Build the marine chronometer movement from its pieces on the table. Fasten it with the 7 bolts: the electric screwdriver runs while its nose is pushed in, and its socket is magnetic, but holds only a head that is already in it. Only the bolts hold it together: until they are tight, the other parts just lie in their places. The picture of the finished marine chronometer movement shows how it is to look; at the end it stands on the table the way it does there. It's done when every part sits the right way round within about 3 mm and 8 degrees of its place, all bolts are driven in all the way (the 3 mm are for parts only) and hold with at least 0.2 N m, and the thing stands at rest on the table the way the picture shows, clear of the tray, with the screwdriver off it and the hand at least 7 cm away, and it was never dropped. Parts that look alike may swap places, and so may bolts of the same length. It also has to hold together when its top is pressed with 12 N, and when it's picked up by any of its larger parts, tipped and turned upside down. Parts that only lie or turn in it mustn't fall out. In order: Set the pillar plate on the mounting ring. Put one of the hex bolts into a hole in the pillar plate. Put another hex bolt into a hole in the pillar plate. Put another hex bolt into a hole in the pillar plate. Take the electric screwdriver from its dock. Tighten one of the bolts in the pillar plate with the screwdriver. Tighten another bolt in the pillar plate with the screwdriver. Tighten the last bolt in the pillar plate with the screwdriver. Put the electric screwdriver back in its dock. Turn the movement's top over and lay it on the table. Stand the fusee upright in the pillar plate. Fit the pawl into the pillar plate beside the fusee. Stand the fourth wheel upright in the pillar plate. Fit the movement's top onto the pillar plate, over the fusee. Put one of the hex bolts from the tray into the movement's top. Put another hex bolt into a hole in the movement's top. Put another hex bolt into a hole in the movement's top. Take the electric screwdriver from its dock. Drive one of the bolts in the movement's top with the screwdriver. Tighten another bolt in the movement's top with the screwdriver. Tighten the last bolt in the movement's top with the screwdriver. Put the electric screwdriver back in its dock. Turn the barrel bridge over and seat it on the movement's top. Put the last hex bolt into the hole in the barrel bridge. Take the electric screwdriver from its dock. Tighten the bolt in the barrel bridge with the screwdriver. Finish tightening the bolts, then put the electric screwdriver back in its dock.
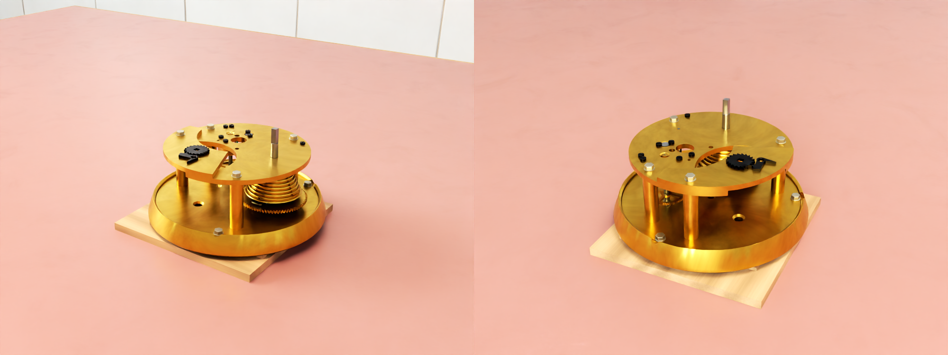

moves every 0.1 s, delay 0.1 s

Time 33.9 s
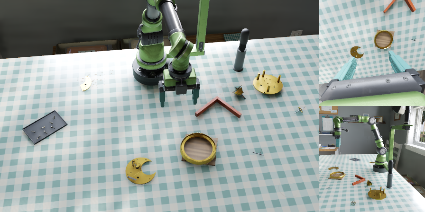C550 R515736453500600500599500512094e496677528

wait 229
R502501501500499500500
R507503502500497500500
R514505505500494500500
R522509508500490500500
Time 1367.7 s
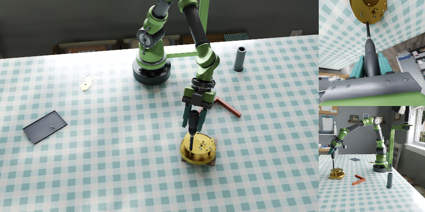C550 R525751438479582447593500463039e512678537

R498500501500517500500
R498500501500517500500
R499500502500517500500
R499500502500517500500
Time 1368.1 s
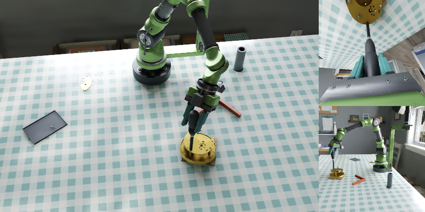C550 R524751438464582456578500437039e520682533

R499500502499515500500
R499500502499511500500
R499500501499507500500
hold
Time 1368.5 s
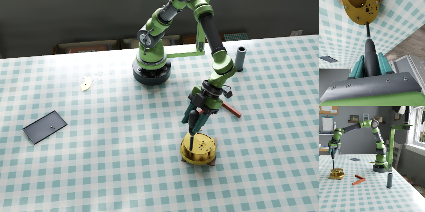C550 R524751439456582463564500423039e524685531

hold
R500500499500500500500
hold
hold
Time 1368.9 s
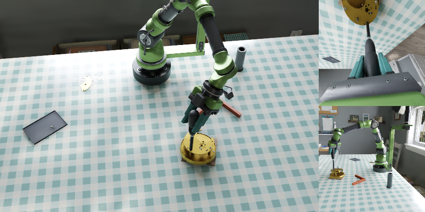C550 R524751439455582464563500422039e524685531

hold
hold
hold
hold
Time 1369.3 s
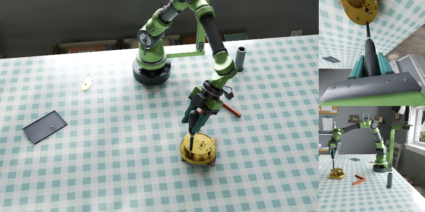C550 R524751439455582464563500422039e525685531

hold
hold
hold
hold
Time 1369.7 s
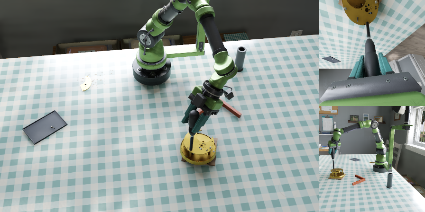C550 R524751439455582464563500422039e525685531

hold
hold
hold
hold
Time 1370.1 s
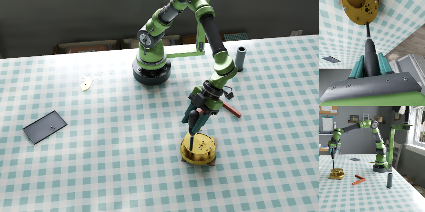C550 R524751439455582464563500422039e525685531

hold
hold
hold
hold
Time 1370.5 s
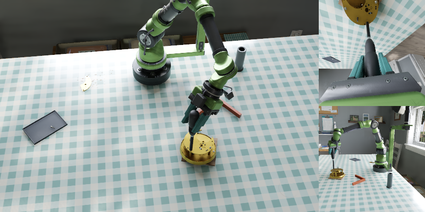C550 R524751439455582464563500422039e525685531

hold
hold
hold
hold
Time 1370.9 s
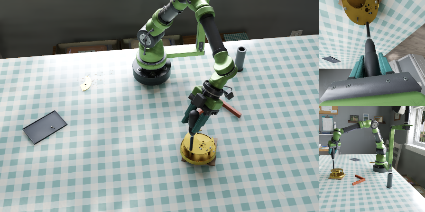C550 R524751439455582464563500422039e525685531

hold
hold
hold
hold
